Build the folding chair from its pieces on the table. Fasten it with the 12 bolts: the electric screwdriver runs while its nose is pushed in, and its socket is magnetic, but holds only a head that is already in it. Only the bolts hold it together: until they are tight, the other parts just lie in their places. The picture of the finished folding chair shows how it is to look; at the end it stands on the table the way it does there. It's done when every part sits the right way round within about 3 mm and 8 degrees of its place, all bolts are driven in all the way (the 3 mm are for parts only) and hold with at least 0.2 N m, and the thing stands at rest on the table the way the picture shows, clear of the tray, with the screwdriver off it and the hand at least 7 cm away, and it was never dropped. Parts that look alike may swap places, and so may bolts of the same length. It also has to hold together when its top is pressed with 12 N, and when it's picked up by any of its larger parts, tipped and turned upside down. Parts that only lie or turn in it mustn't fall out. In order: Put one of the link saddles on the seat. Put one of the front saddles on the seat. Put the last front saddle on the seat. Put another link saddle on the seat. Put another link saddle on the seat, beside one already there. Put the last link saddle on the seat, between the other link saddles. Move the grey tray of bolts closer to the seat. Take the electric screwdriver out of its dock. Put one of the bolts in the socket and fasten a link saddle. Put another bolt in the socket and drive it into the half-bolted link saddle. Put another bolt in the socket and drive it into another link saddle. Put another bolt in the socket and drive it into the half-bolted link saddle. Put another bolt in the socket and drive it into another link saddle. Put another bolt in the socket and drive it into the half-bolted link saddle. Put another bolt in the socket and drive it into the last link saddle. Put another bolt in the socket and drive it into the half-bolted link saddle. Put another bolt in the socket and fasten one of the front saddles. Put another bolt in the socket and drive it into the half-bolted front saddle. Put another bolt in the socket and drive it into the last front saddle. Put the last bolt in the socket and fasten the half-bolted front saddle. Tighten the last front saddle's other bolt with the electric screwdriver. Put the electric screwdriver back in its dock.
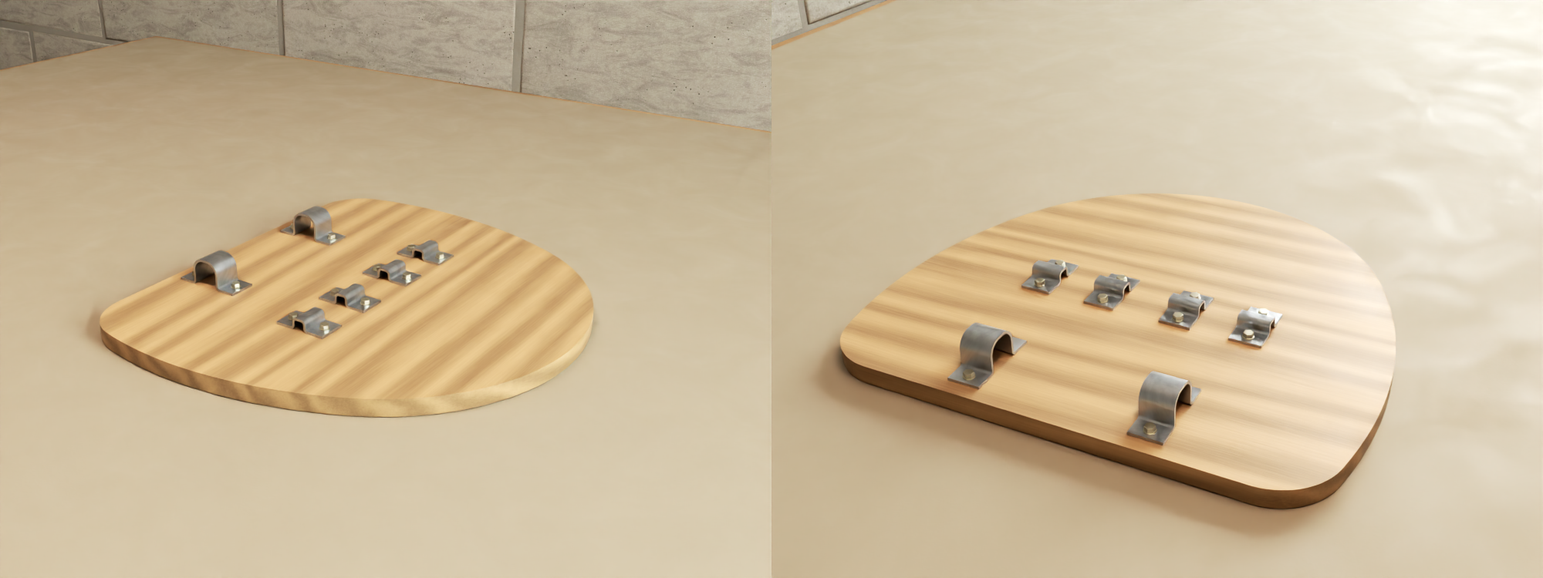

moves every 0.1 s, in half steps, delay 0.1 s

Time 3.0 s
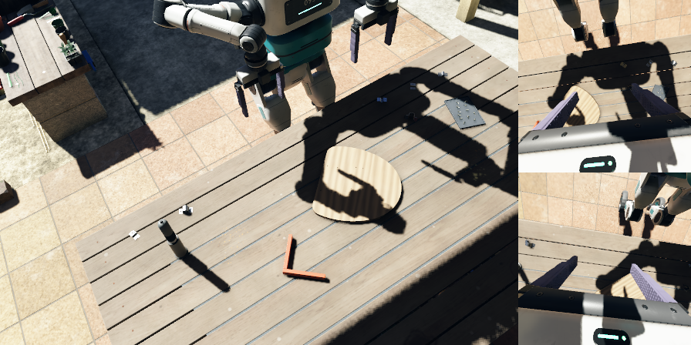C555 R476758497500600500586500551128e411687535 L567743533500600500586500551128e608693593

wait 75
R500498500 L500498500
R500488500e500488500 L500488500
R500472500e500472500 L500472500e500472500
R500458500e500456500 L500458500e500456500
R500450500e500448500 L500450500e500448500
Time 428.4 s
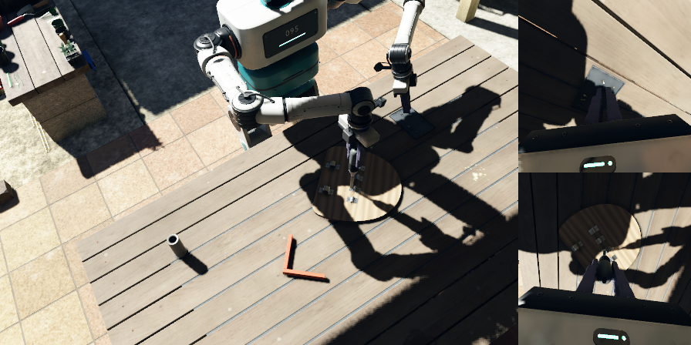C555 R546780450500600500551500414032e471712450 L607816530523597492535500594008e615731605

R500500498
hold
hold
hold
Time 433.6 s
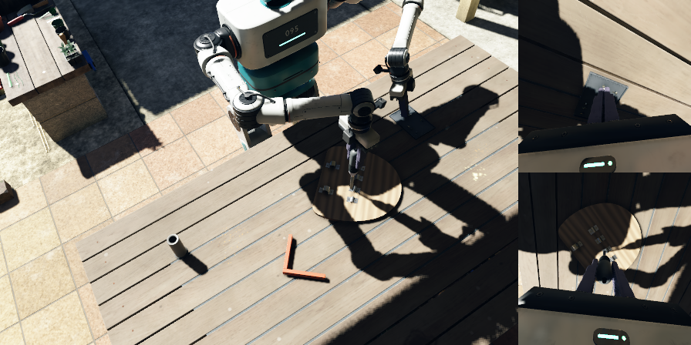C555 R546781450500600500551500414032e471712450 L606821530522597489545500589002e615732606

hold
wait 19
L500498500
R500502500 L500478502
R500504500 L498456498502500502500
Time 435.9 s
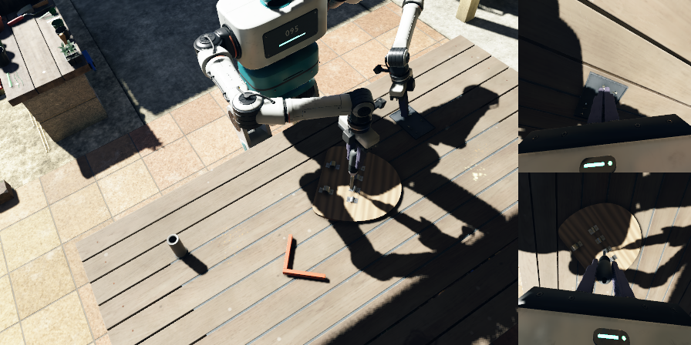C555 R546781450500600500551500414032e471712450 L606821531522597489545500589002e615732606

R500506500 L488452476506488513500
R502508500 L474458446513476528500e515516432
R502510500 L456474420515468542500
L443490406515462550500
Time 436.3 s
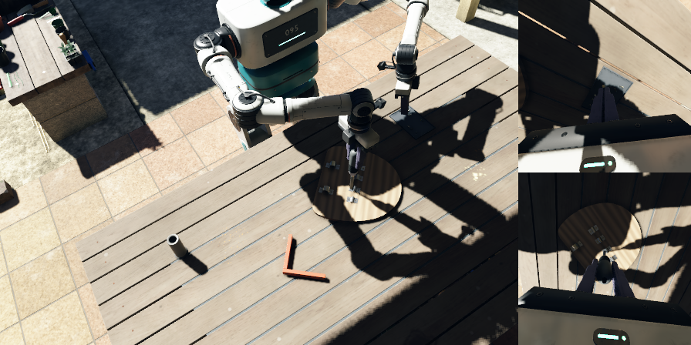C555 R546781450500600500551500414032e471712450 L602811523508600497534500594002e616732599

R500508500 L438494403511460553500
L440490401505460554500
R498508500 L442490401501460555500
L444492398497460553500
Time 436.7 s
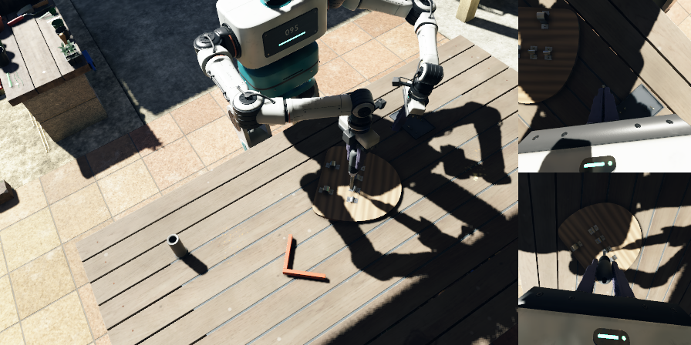C555 R546782450500600500551500414032e471712450 L588809502468595502505500600002e615740577

L447492396493458552500
R500508500 L451492395489458553500
L451494395485458551500
L451496395482458550500
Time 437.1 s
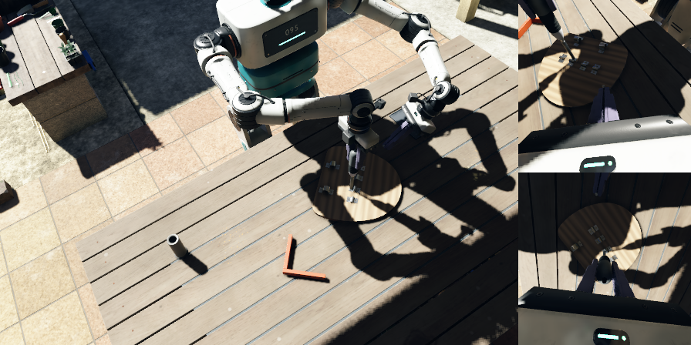C555 R546782450500600500551500414032e471712450 L576807479435574483475500597002e610749565

L451504397481462544500
L451514403480468538500
L455534429486478523500
L463550460
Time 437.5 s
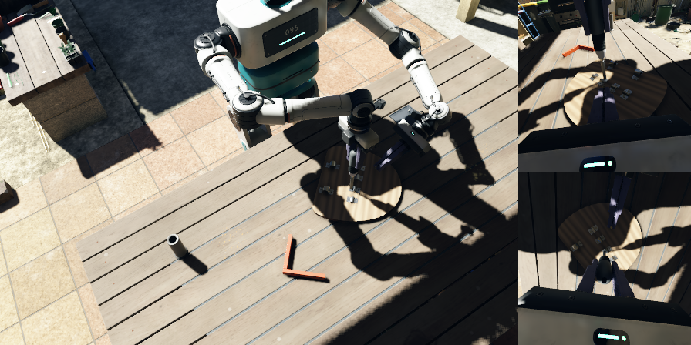C555 R546782450500600500551500414032e471712450 L565808458423547457451499587002e601760559

L477546482
L488532492
L496522499
L496518501
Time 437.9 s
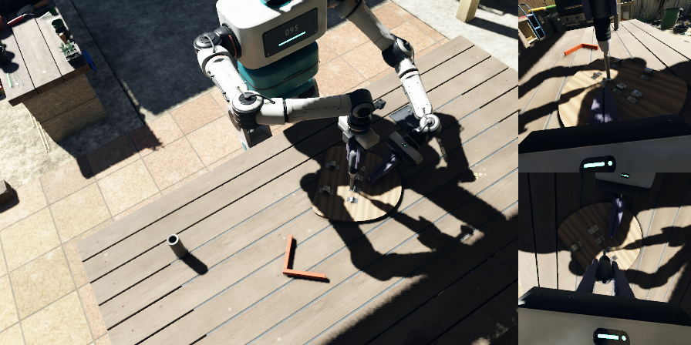C555 R546782450500600500551500414032e471712450 L560816454423546455449500586002e595765555

hold
L500508502
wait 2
R500502500 L500508502502500500500
R500500500
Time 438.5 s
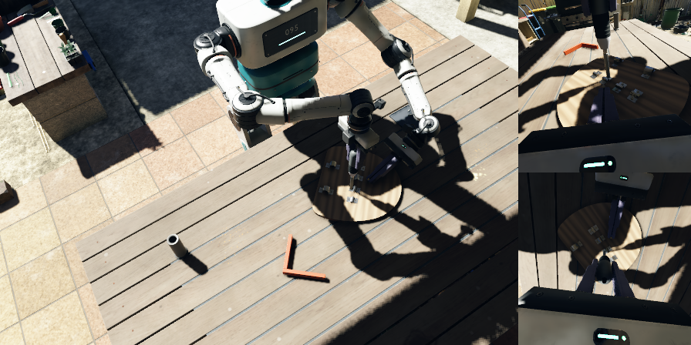C555 R546782450500600500551500414032e471712450 L560817454423545454449500586002e594765554

R500500500
hold
hold
hold
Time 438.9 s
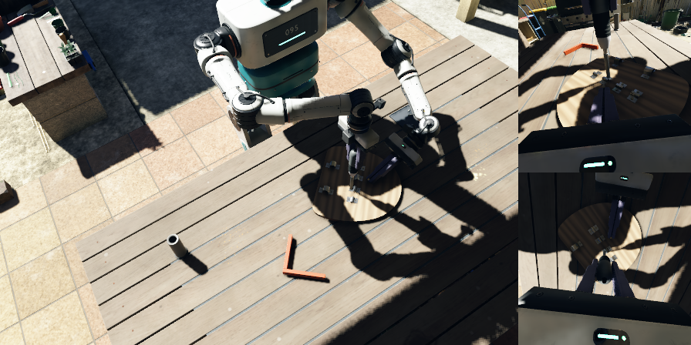C555 R546782450500600500551500414032e471712450 L560817454423545454449500586002e594765554

hold
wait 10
R500500500
R502482500
R502458500
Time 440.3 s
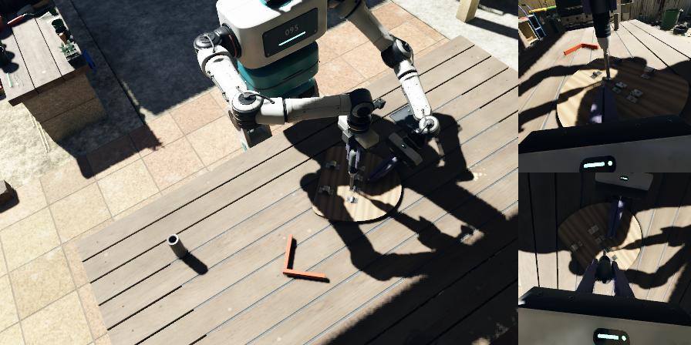C555 R546782450500600500551500414032e470712450 L560817454423545454449500586002e594765554

R506432501502514500500
R508422501500534500500
R517442503500562500500 L500496502
R525474504500588500500 L502482500
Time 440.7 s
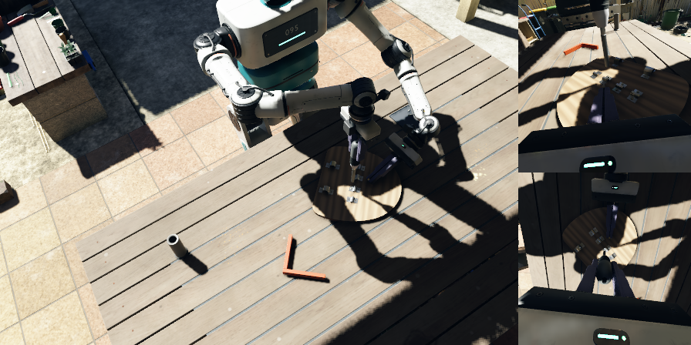C555 R547769450500600501540501408032e471706451 L560817454423545454449500586002e594765554

R530492507500600500500 L502472500500500500500
R529494505498604500500 L500474502
R529496505498604500500 L498484502498500502500
R529498505500604500500
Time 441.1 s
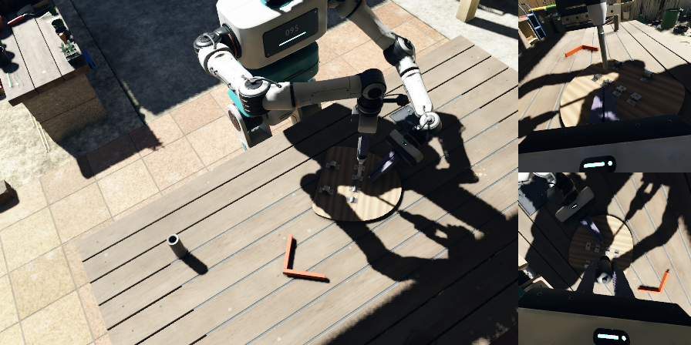C555 R553766451500600500470500405032e478703454 L560813454423546455449500586002e596764556

R527500505500600498500e526490522
R525500504498596498500 Le506498501
R521502502498574500500
R514506502500548500500
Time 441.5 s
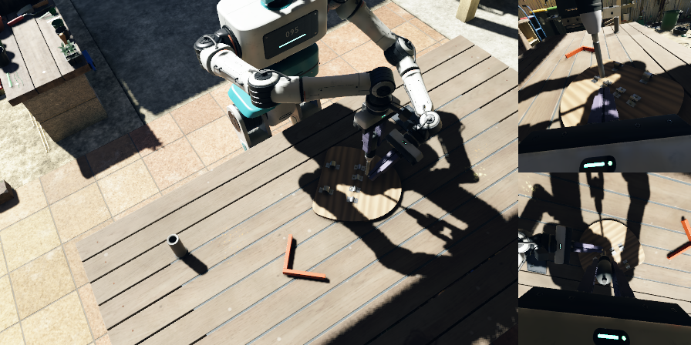C555 R558766452500600500413500451032e484702459 L560812454423545455449500586002e597765557

R506510501500526500500
hold
hold
hold
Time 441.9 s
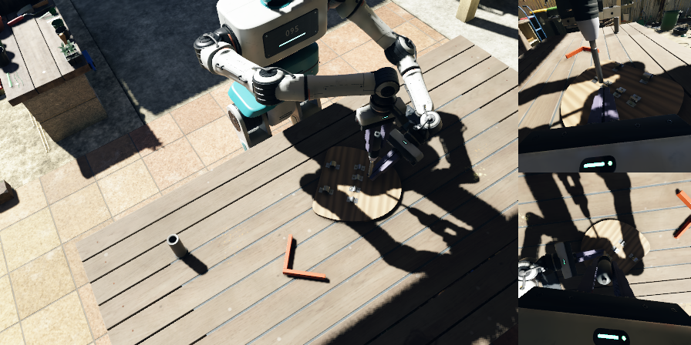C555 R560767452500600500404500473032e486702461 L560812454423545454449500586002e597764556

hold
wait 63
R500504500
R499512504
R497516505
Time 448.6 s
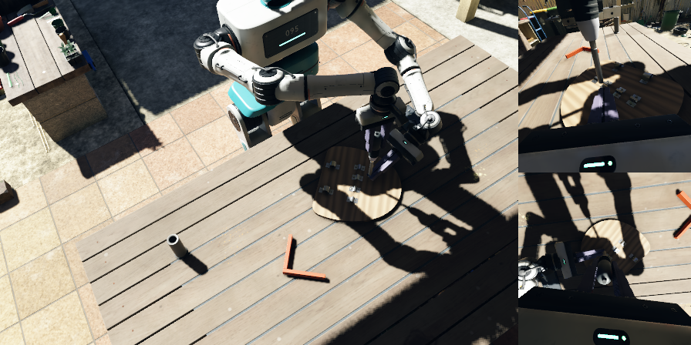C555 R560768452500600500404500473032e486702460 L560812454423545454449500586002e597764556

R496512503 L500498500
R498506500502482500500
R502502500500444500500
R502500502500414500500
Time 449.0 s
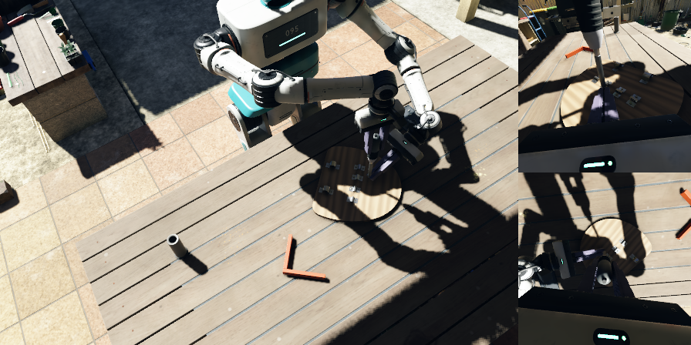C555 R560770453500600500405500468032e485703460 L560812454423545455449500586002e597764556

R502500502500404500500
R500500502500404500500
R501500504500404500500
R501500504500404500500
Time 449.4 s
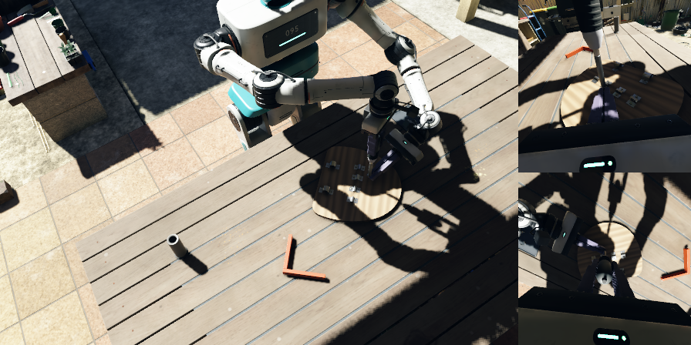C555 R561770453500600500447500415032e486705460 L560812454423545455449500586002e597764556

R500500502500402500500
R498500502500402500500
R498500502500404500500
R498498502500422500500
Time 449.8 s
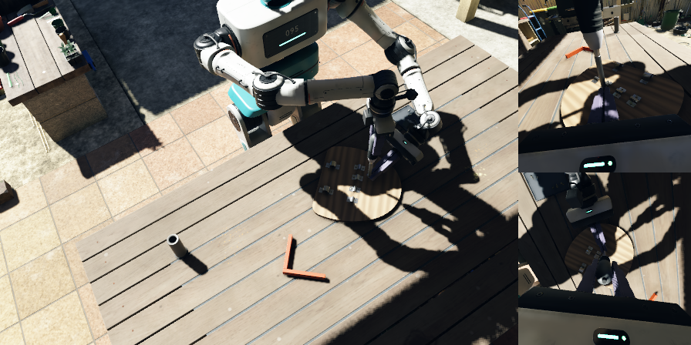C555 R561770454501600500517500402032e485706459 L560812454423545454449500586002e597764556

R499498504500460500500
R500500502
hold
hold
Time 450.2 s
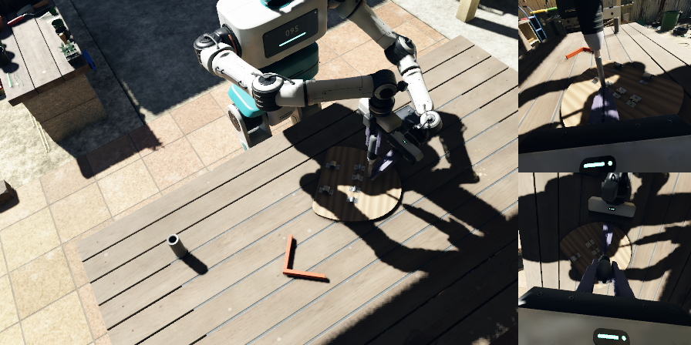C555 R561771454501600500551500414032e485706459 L560812454423545454449500586002e597764556

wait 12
L500500500500500500515
R500496500 L500500500500500500508
L507494505
L522482512
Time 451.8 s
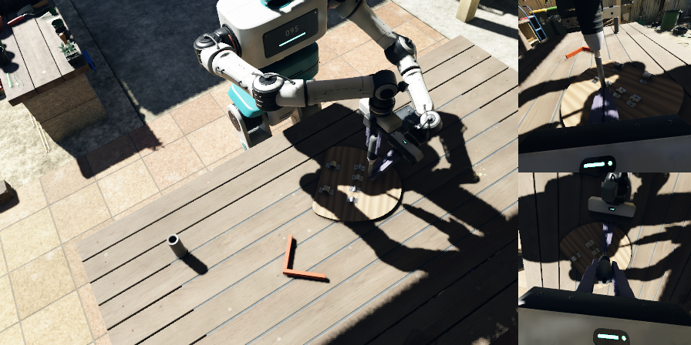C555 R561771454501600501551500414032e485706459 L560812454423545455449500586002e598764557

L538464520
L546448529
R491498494 L541446527
R477496482 L530458519
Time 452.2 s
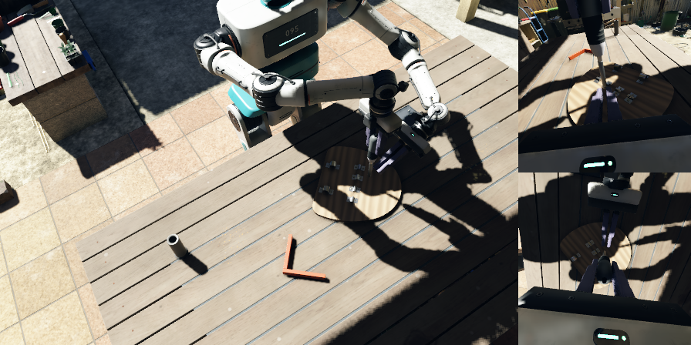C555 R561770454501600501551500414032e485706459 L567805458423545454449500586010e602761561

R465504472 L516474509
R458518469
R465530476 L502498500
R484532489
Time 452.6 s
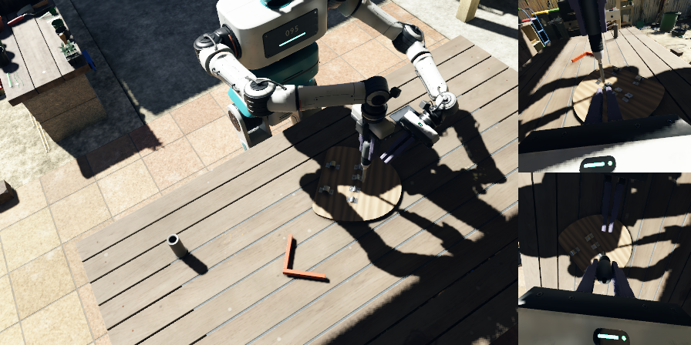C555 R554772449501600500550500414032e478707455 L572798461423545454449500586010e605758564

R498526498
R500518502
R500508500
hold
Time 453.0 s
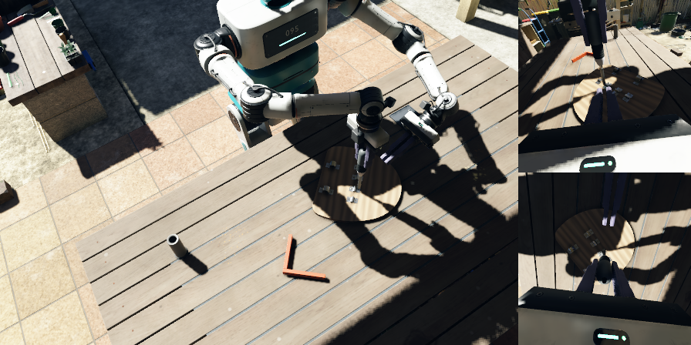C555 R552778448500600501551500414032e477710453 L572798461423545454449500586010e605758563

hold
hold
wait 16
R500498502 L503502506502504498500
R499500504 L514506524504516489500
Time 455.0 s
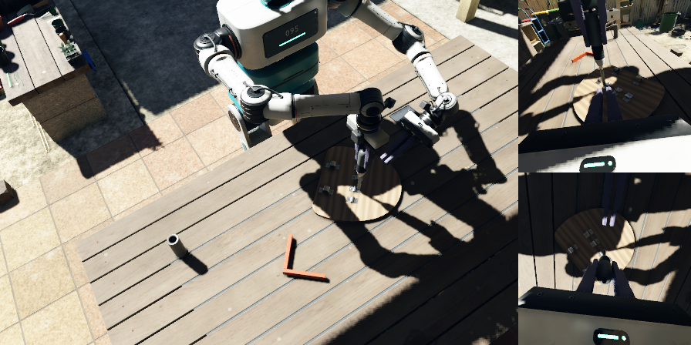C555 R552779447501600501550500414032e477710453 L572798461423545454449500586010e605758563

R497504507 L528510546508532478500
R496504503 L547514571513550467500
R498504498 L559516591513562457500
R497502496 L564516600508568452500
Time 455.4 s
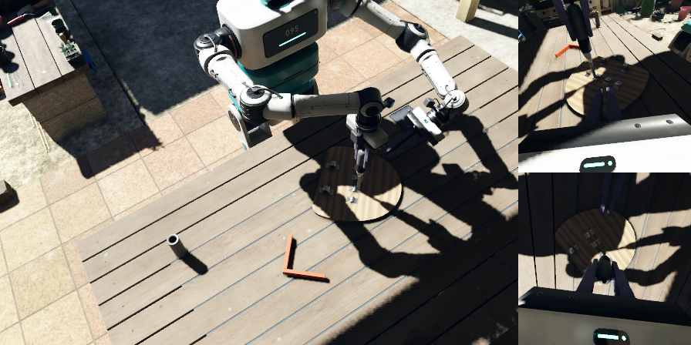C555 R551780448501600501550500414032e476710453 L578801470423558475470501595010e606752558

R497502496 L568520600504570451500
R499502494 L571522595498570452500
R501502492 L575520590491570451500
R503502495 L578518586484570454500
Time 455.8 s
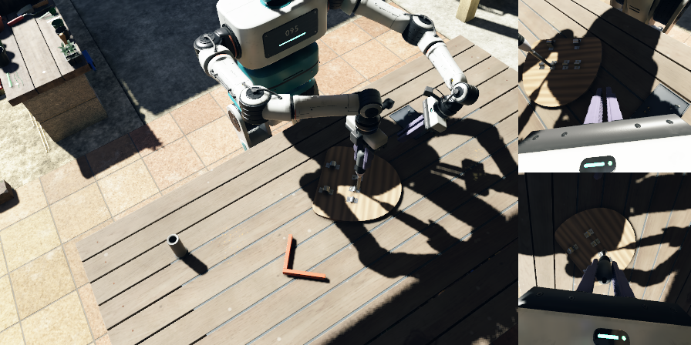C555 R551780447501600501551501414032e476711453 L593805491446583510520502598010e610742556

R506502499 L579514580478570457500
L578512576475570460500
R503502504 L573512570469568465500
R501500506 L564518562469560473500
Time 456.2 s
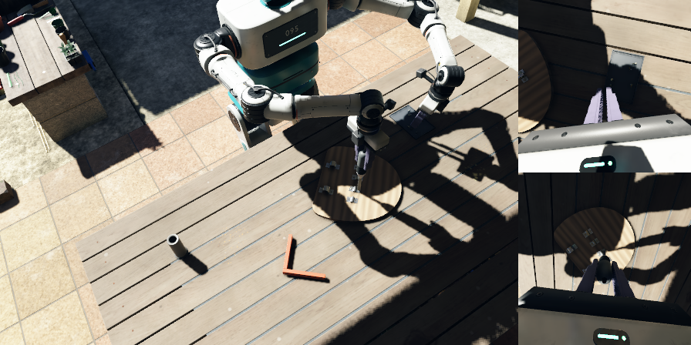C555 R552780447500600501550501414032e477711453 L610808508484598513568501574010e616737574

R499502506 L551524548474548480500
R496502503 L528532523484528491500
R494502501 L509534505
R495498497 L500522498500500500500
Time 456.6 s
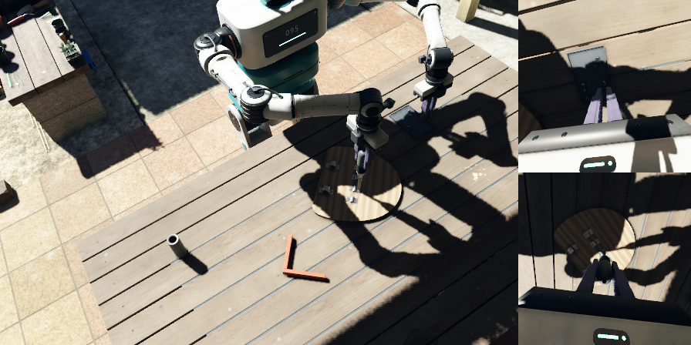C555 R551780448501600500551500414032e476711453 L621813518501600497589500545010e617733595

R495496497
R497498496500500502500
R502498498 L500500502
R504498499
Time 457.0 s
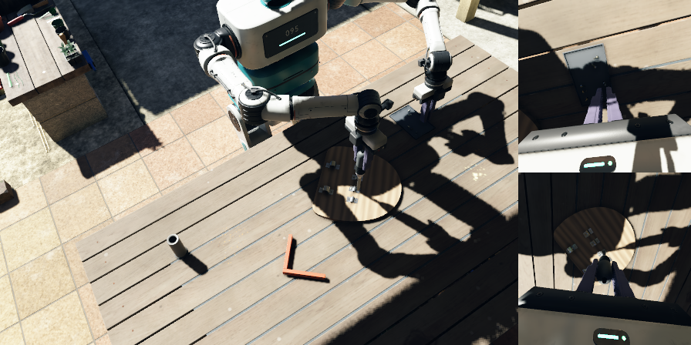C555 R551780447501600500550500414032e475711452 L621816518501600496589500545010e617733594

hold
R503498504 L500500500
R503498506
hold
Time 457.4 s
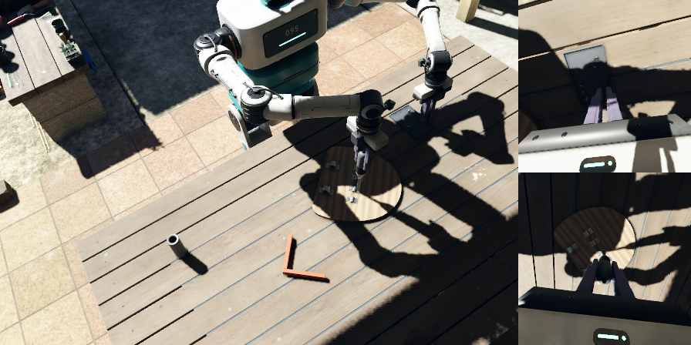C555 R551780447500600501550501414032e477711453 L621816518501600497589500545010e617733594

R498498502
hold
R496498499
hold
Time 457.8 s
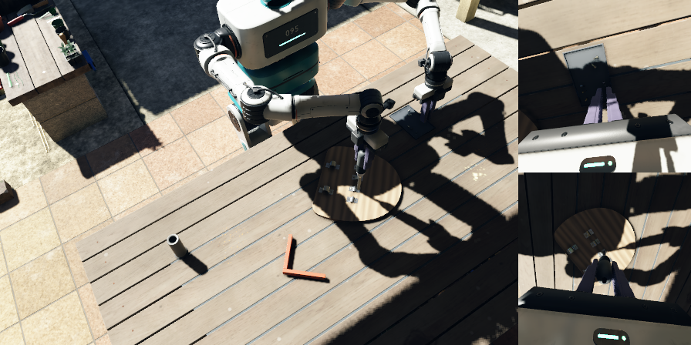C555 R552780448500600501550500414032e476711453 L621816518501600497589500545010e617733594

R498498498
R500498498
R502498500
R502498502
